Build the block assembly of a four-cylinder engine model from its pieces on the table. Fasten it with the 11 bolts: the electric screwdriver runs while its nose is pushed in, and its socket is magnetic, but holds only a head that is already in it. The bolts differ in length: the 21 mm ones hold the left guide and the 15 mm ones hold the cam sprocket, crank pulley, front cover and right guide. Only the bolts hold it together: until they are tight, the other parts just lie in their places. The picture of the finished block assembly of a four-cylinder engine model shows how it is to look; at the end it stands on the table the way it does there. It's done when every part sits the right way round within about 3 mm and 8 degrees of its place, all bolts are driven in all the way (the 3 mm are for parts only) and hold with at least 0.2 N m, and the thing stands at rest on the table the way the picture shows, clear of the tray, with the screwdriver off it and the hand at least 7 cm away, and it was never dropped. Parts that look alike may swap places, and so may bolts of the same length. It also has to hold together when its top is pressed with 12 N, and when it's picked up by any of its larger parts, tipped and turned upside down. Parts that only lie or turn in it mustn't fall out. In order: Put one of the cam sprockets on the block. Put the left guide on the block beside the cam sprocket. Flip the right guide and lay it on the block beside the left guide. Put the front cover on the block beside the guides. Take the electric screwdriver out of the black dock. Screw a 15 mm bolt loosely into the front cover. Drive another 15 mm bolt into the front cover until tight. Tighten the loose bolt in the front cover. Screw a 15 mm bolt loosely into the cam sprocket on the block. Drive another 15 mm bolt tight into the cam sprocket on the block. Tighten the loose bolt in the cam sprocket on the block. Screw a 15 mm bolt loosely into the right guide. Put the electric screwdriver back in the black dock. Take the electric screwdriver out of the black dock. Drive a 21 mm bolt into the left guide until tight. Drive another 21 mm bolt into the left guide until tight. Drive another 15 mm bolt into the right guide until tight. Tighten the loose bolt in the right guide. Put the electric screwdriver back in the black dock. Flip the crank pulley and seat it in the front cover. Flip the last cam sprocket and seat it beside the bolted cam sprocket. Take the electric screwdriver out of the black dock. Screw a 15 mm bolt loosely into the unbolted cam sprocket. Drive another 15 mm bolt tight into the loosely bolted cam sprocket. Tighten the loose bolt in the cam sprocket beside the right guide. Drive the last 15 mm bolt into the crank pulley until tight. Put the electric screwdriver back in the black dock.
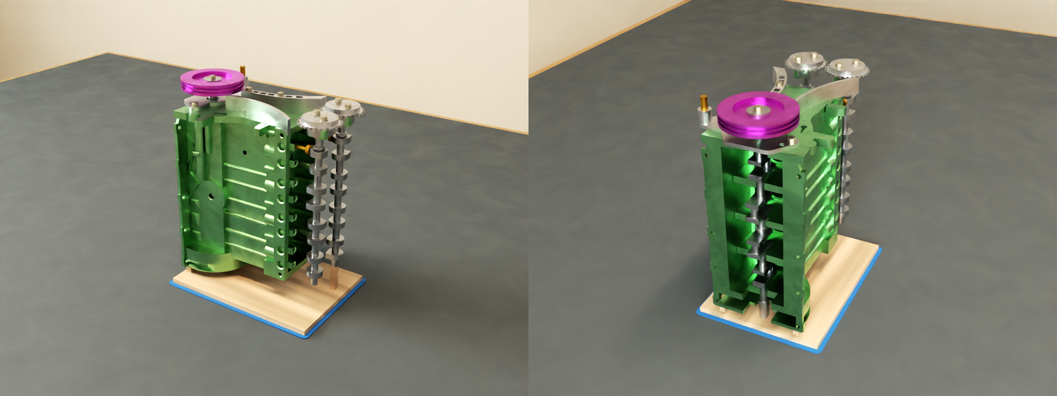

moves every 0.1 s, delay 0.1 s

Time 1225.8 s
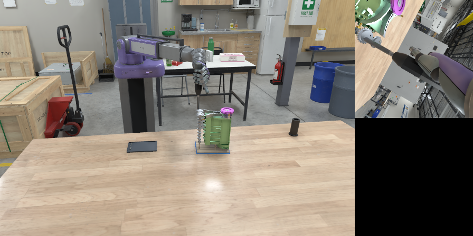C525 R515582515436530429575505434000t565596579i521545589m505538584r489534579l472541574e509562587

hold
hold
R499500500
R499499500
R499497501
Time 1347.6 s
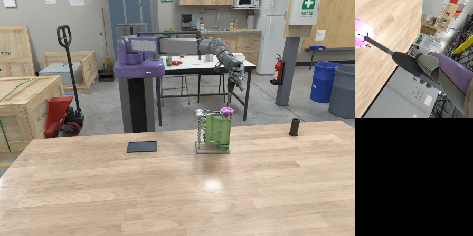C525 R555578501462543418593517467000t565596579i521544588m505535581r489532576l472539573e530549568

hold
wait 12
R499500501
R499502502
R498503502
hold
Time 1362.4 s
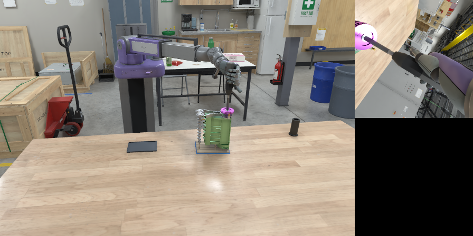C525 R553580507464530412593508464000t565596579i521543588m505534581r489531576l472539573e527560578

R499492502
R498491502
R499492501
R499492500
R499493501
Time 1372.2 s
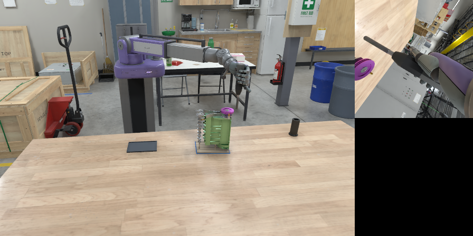C525 R569585520468530410595508469000t565596579i521543588m505534580r489531576l472539573e541563588

R502500500 B521532500
B527540500
B530547499
B532551499
B532551500
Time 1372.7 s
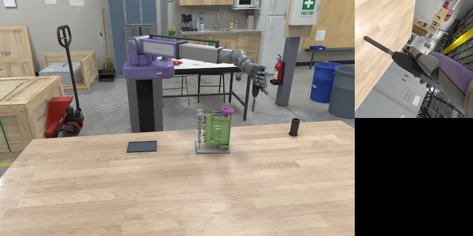C525 R589585510468530410595509469000t565596579i521543588m505534580r489531576l472539573e559563579

B531549500
B529544500
B524537500
B518529500
B512518499
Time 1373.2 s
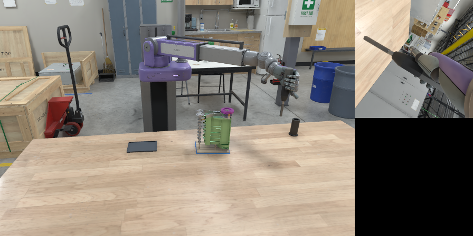C525 R617585496467530411594509468000t565596579i521543588m505534580r489531576l472539573e589563565

B505507500
hold
hold
hold
hold
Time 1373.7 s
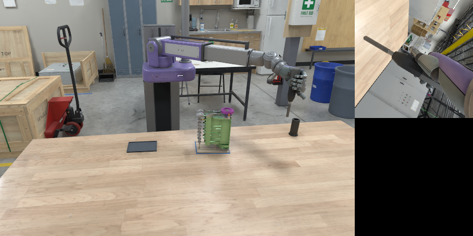C525 R620585495467530410595508468000t565596579i521543588m505534580r489531576l472539573e591563564

hold
hold
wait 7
R500496502
R501492504
R506492509
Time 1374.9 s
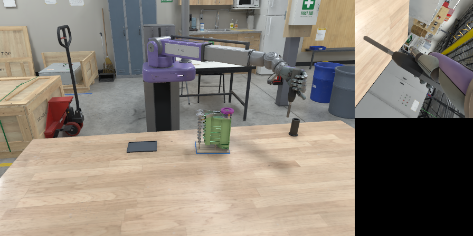C525 R621584495467530410595509468000t565596579i521543588m505534580r489531576l472539573e591562564

R513498518500498500500
R520505527500497500500
R525509534500497500500
R528511538501497499500
R530512541501496499500
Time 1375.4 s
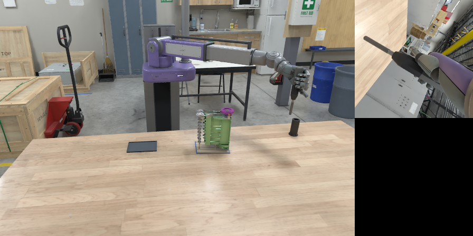C525 R630586506470530409596509472000t565596579i521543588m505534580r489531576l472539573e598565575

R530513543501496499500
R530512543500496500500
R529511541500496500500
R527511538500497500500
R525511535501497499500
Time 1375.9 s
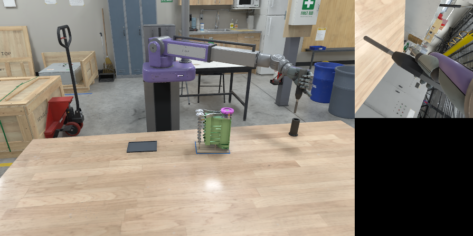C525 R646593527477529407597508478000t565596579i521543588m505534580r489531576l472539573e609571591

R522510531501497500500
R516510525501497500500
R508513514
R503514505
R500509501
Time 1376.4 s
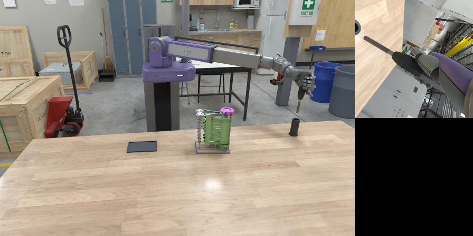C525 R655600538480529407598508482000t565596579i521543588m505534580r489531576l472539573e614577599

hold
hold
hold
hold
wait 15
R499500500
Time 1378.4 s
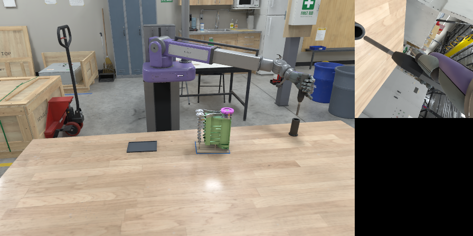C525 R655602538480530407598508482000t565596579i521543588m505534580r489531576l472539573e614578599

R500509498
R501519497
R501529498
R500534500
R500535501
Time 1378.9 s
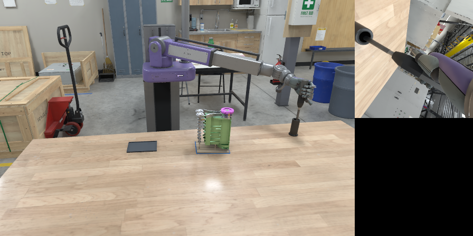C525 R655611537480530407598508482000t565596579i521543588m505534580r489531576l472539573e615584598

R500533501
R500528501
R499521500
R499511500
hold
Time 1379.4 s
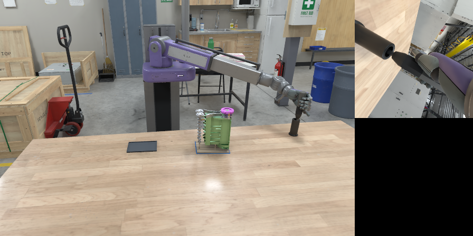C525 R656626537480530407598508482000t565596579i521543588m505534580r489531576l472539573e616599598

R499498501
hold
hold
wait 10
R499499501
R499500502
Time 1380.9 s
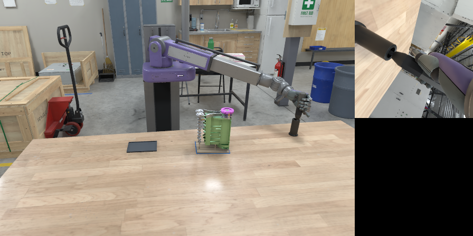C525 R656626537480530407598508482000t565596579i521543588m505534580r489531576l472539573e616599598

R499501502
R499502502
R499502501
R498502501
R499498500
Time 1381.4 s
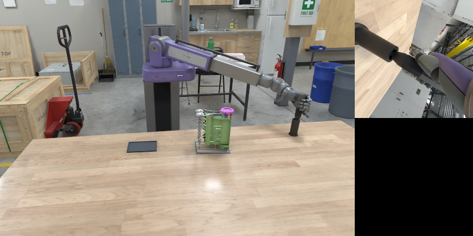C525 R656627538480530407598508482000t565596579i521543588m505534580r489531576l472539572e616600598

R499498500
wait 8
R499498501
R499499501
hold
R498499501
hold
R498499500
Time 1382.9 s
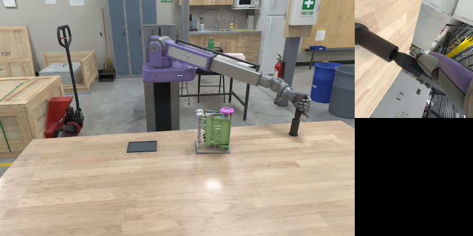C525 R655627538480530407598508482000t565596579i521543588m505534580r489531576l472539572e615600599

hold
R499499499
hold
R500499498
hold
R501498499
R501498500
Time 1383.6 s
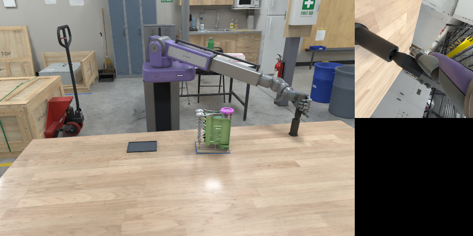C525 R656627537480530407598508482000t565596579i521543587m505534580r489531576l472539573e616600598

R501499501
R500499503
hold
R499498504
R498499503
